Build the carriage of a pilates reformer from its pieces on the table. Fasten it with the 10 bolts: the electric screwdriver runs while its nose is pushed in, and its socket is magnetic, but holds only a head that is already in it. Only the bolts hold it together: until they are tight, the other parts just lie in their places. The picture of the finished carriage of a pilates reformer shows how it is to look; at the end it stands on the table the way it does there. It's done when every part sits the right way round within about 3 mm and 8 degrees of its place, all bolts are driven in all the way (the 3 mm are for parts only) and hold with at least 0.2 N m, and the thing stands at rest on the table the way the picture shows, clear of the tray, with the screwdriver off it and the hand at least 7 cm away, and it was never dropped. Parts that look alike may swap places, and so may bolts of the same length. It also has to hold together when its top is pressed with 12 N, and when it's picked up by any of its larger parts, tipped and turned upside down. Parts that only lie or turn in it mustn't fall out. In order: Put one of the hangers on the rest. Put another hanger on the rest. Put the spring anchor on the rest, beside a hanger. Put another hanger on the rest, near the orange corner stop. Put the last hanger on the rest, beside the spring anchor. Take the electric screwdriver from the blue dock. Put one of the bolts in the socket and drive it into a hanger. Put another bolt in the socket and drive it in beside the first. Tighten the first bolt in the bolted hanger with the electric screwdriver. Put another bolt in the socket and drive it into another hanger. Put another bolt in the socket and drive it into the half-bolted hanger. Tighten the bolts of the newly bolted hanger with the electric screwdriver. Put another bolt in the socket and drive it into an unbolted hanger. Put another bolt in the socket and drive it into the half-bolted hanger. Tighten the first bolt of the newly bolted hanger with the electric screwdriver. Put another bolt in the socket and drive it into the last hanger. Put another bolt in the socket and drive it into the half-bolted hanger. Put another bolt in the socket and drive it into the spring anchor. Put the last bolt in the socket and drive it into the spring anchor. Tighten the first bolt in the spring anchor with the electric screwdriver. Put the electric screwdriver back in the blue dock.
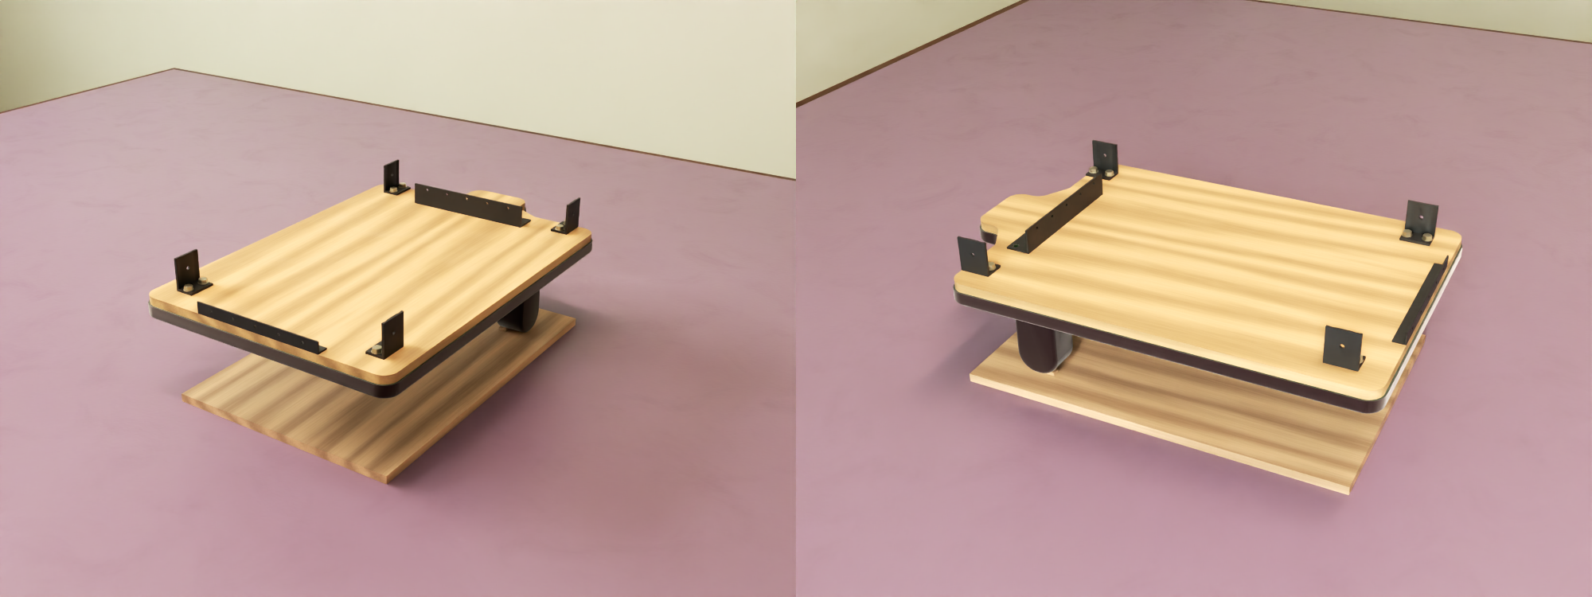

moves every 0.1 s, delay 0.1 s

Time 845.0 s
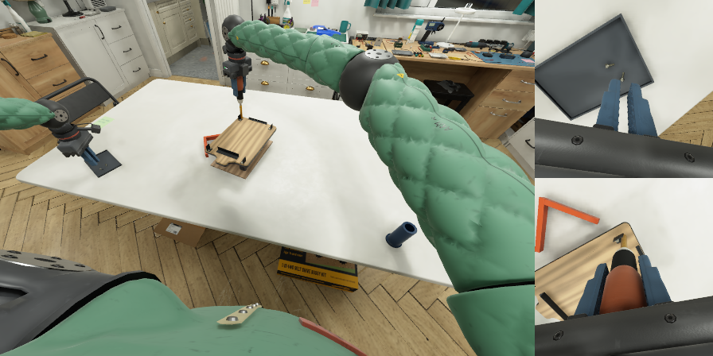C550 R470596453497600502566501575034e554541353 L326637390500600499515499401010e314518280

R501498499500501500500
hold
R501498498
hold
hold
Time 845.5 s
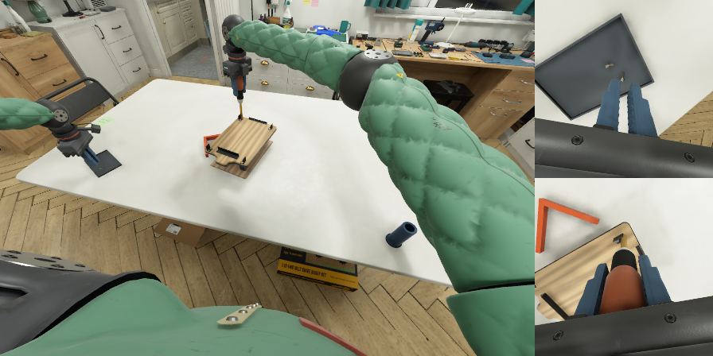C550 R471596453497600502567501574034e554541353 L326638390500600499515499401010e314518280

hold
hold
hold
hold
hold
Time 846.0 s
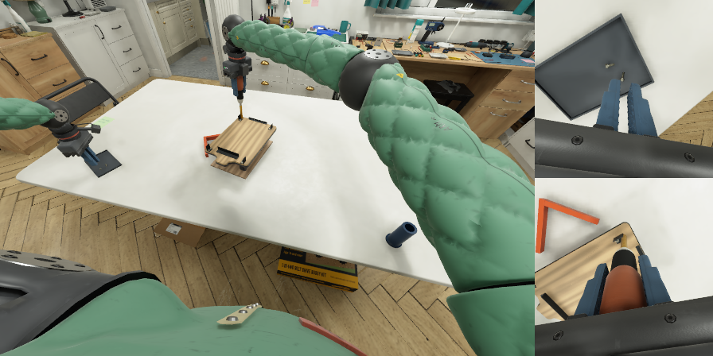C550 R471596453497600502567501574034e554541353 L326638390500600499515499401010e314518280

hold
hold
hold
hold
hold
